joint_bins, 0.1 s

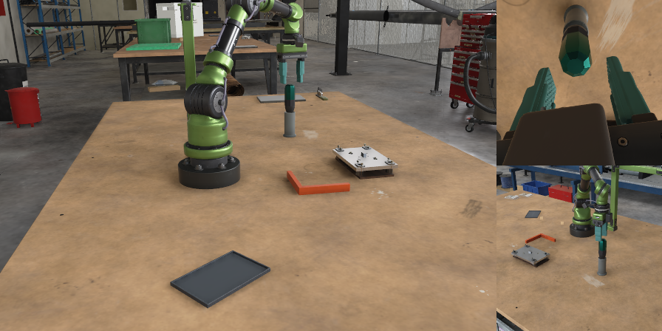R joints -50 34 0 67 -29 94 -82, 325 388 965, 0 0 -100, 97 24 0, 54. Camera -70 -1216 1199, 14 94 -32, 99 -15 -2

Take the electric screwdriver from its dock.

128 130 129 134 131 118 132 147
